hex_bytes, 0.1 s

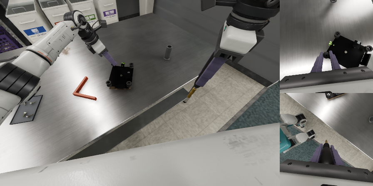R 211 262 238, 0 100 0, 48 0 88, 34. L -163 414 508, 32 92 21, 55 0 -83, 26. Camera 481, 0 83 56, 100 0 0

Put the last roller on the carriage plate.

800800800800800800CF07E9801833800800800FF8
